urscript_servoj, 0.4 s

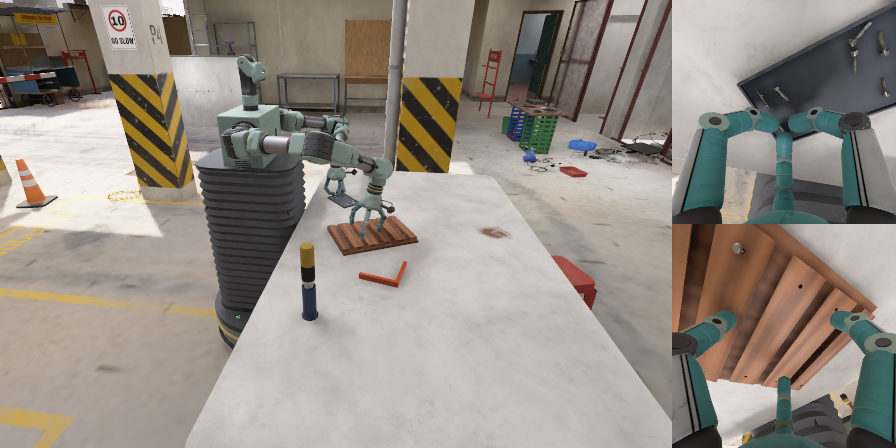R joints 99 28 -123 81 -98 89 -7, 524 -225 51, -20 -9 -98, -88 -43 22, 109, tips 0 -63 146, 54 31 147, -54 31 147. L joints 78 42 -99 130 -139 100 16, 357 162 17, 0 0 -100, 72 -69 0, 12, tips 0 14 133, 12 -7 133, -12 -7 133. Torso joints 302. Base. Camera 585 -1430 702, -13 88 -47, 99 14 0
servoj([1.7274, 0.4932, -2.1443, 1.4116, -1.7150, 1.5563, -0.1238]) # right
rq_move(59) # right
set_thumb([0.000, -0.063, 0.146]) # right
set_index([0.054, 0.031, 0.147]) # right
set_middle([-0.054, 0.031, 0.147]) # right
servoj([1.3559, 0.7254, -1.7325, 2.2671, -2.4309, 1.7414, 0.2805]) # left
rq_move(233) # left
set_thumb([0.000, 0.014, 0.133]) # left
set_index([0.012, -0.007, 0.133]) # left
set_middle([-0.012, -0.007, 0.133]) # left
set_torso([0.302])
set_base([0.000, 0.000, 0.0000])

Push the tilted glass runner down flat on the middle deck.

servoj([1.7514, 0.4902, -2.1364, 1.4225, -1.7146, 1.5653, -0.1155]) # right
rq_move(75) # right
set_thumb([0.000, -0.058, 0.147]) # right
set_index([0.049, 0.028, 0.147]) # right
set_middle([-0.050, 0.028, 0.147]) # right
set_index([0.012, -0.008, 0.132]) # left
set_base([0.000, 0.000, 0.0001])
